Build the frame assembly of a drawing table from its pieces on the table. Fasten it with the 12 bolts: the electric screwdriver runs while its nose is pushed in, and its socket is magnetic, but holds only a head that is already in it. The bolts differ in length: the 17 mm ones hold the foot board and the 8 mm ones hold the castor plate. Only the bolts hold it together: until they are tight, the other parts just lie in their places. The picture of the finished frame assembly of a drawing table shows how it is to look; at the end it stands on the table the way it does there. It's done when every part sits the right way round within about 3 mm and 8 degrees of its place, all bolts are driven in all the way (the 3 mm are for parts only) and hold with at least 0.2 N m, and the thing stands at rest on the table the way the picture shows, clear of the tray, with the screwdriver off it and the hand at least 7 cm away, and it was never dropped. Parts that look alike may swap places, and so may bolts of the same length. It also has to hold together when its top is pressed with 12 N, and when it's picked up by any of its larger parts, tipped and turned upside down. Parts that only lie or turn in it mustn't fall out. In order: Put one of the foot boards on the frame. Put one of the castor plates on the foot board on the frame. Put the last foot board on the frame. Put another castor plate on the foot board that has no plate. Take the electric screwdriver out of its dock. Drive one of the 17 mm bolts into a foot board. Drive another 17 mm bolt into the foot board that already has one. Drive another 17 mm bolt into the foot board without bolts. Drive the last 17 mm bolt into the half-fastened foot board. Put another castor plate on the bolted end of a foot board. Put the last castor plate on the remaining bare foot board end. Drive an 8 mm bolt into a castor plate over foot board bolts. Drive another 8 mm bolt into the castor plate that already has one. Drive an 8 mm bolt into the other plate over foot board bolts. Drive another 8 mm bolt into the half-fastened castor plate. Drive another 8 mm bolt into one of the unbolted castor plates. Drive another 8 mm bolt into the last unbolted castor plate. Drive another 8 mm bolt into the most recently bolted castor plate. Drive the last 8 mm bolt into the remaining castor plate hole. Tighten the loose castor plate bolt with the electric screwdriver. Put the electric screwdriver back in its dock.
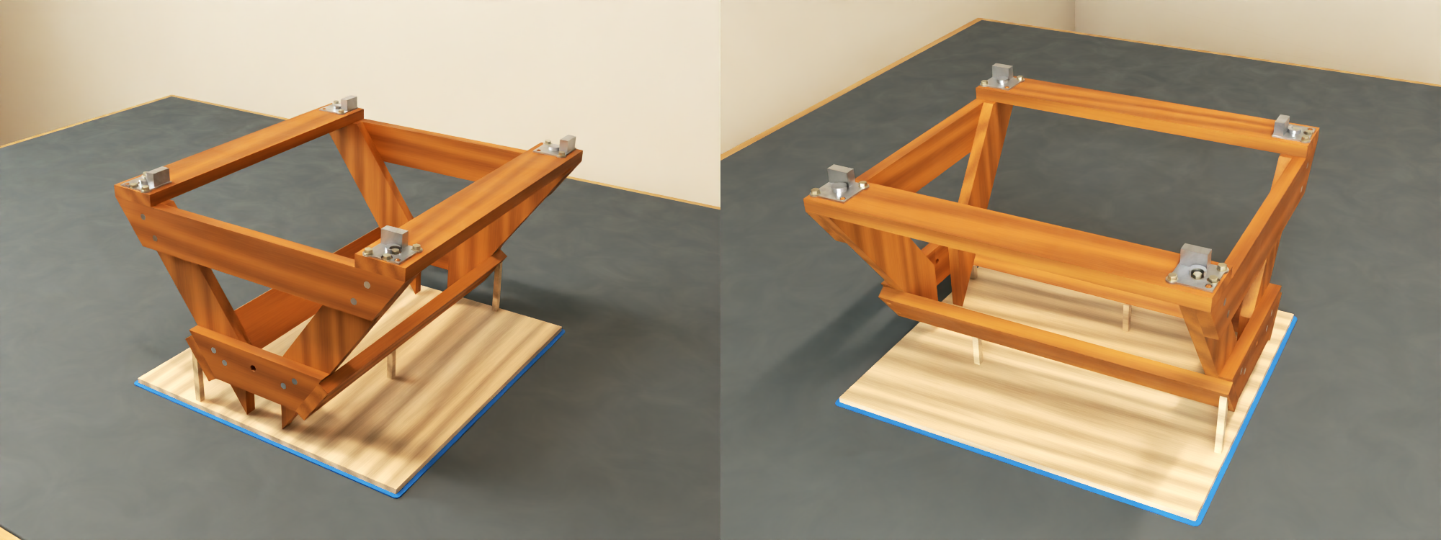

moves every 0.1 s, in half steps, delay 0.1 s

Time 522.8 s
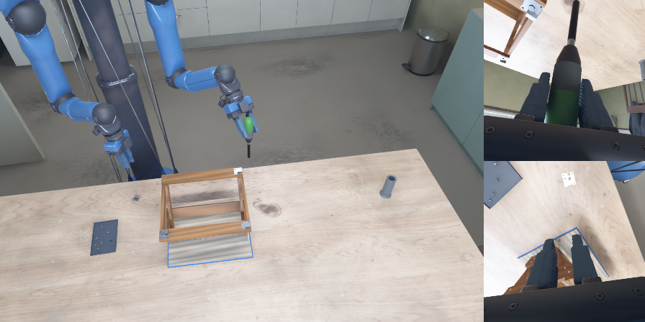C548 R386767492513599490526506596022e319733546 L502743506538576447580501560038e426733584

B489483512
B493489508
B497495504
R504500500500500500500
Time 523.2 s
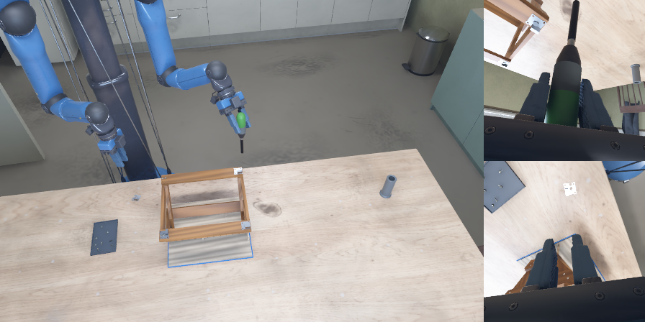C548 R382767494514599490523506597022e313733545 L498743510539576449579501562038e420733586

hold
hold
hold
hold
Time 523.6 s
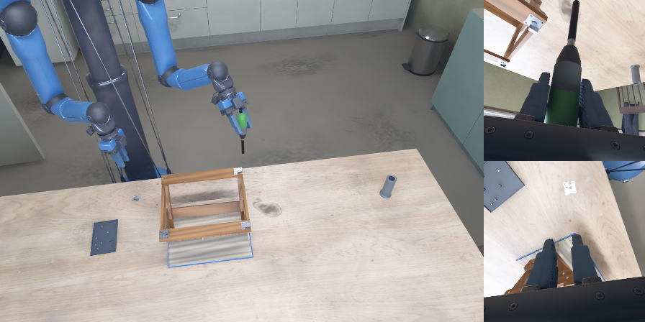C548 R383767493514599490523506597022e313733545 L499744510539576449579501562038e420733586

hold
hold
hold
hold
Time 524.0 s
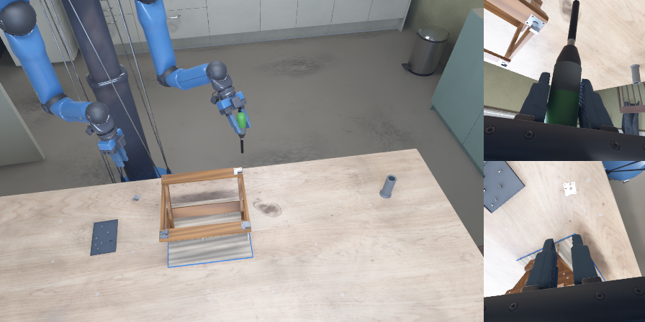C548 R383767494514599490523506597022e313733545 L498744510539576449579501562038e420733586

hold
hold
hold
hold
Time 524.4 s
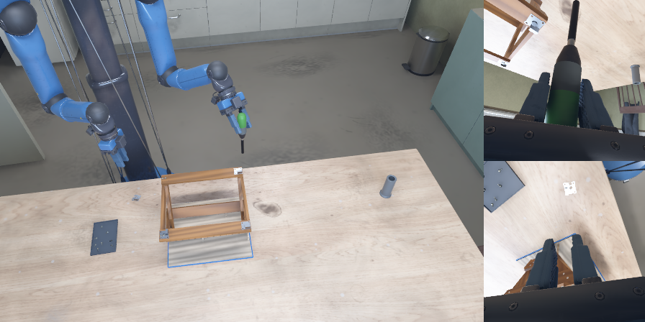C548 R383767494514599490523506597022e313733545 L498744510539576449579501562038e420733586

hold
hold
hold
hold
hold
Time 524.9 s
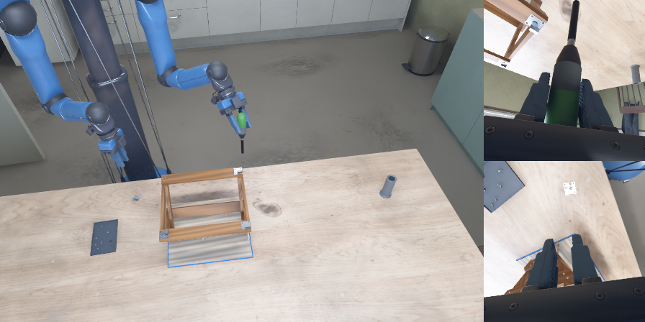C548 R383767494514599490523506597022e313733545 L498744510539576449579501562038e420733586

hold
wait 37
R498506501
R498516501501500502500
R498534501504500505500
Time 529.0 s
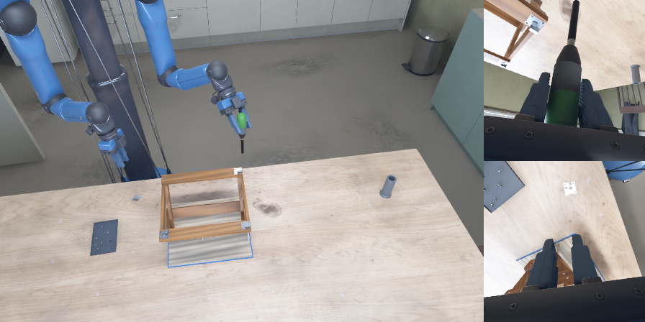C548 R382769494513599491523506597022e313733545 L498744510539576449579501562038e420733586

R498554501505500507500
R496574500506500509500
R496586500506500510500
R496592500506500510500
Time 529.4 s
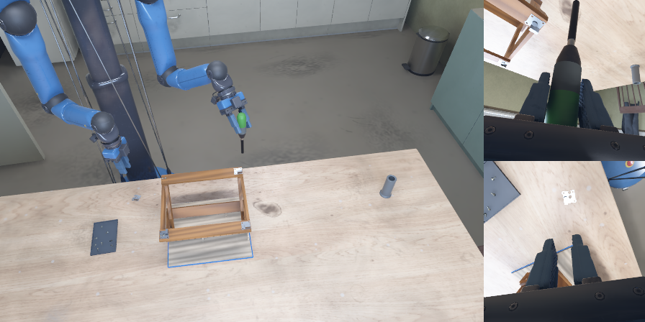C548 R382785494506600495523503597022e314733544 L498744510539576449579501562038e420733586

R496594501506500509500
R496594501505500507500
R494592502504500505500
R496582501503500503500
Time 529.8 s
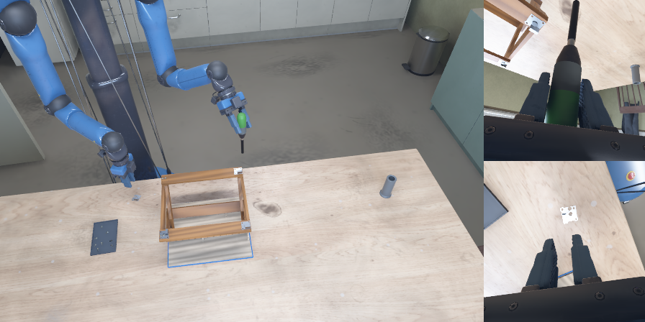C548 R381803494501600499523500597022e318734542 L498744510539576449579501562038e420733586

R498568501
R498552501
R500534500
R500516500
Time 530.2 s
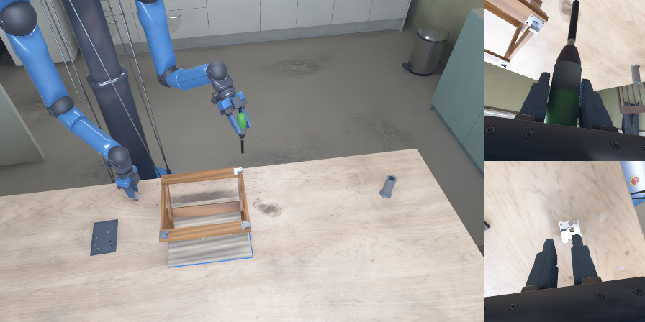C548 R381818494500600501523499597022e321734540 L498744510539576449579501562038e420733586

hold
R500500500
hold
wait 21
R499506503
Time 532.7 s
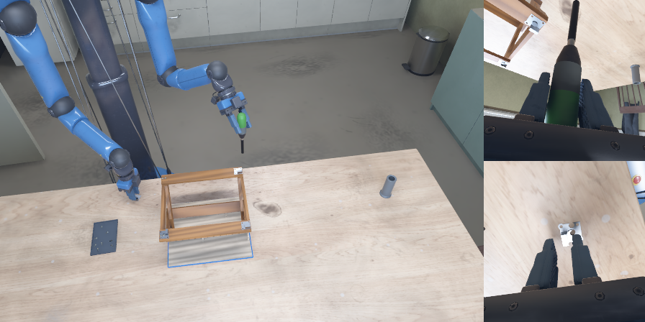C548 R381819494500600500522500597022e321734539 L498744510539576449579501562038e420733586

R499512503
R500518500
R500522500
R500520500
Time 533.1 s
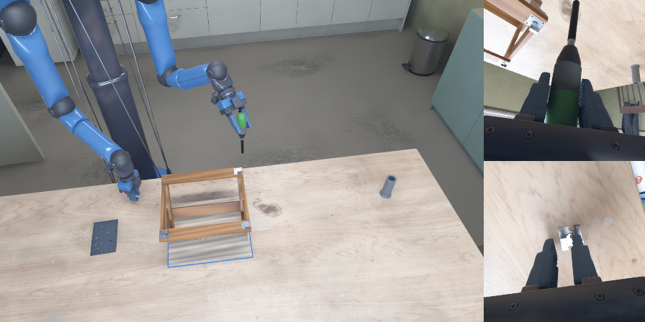C548 R381823494500600501522500597022e322734539 L498744510539576449579501562038e420733586

R500514500
hold
hold
R500500500500500500478
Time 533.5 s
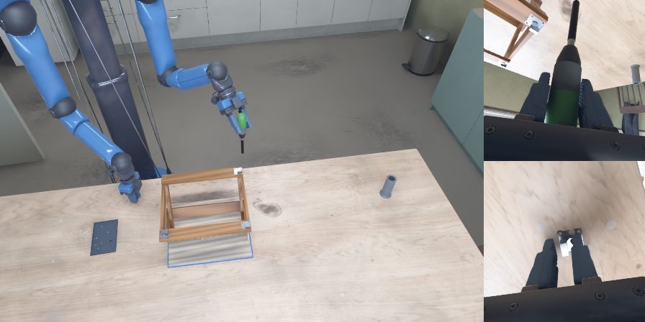C548 R381825494500600501522500597022e322734538 L498744510539576449579501562038e420733586

hold
hold
hold
hold
hold
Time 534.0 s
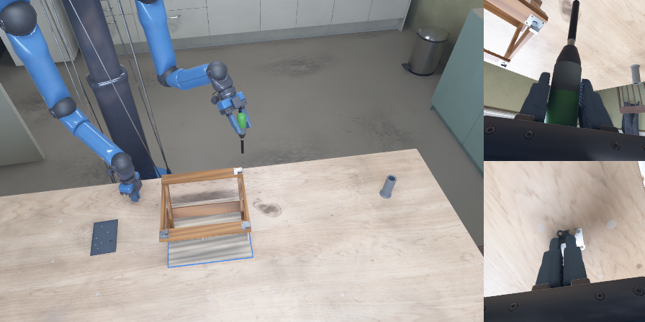C548 R381825494500600501522500597007e323734538 L498744510539576449579501562038e420733586

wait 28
R500492500
R500480500
R506460498
R515442494500496500500
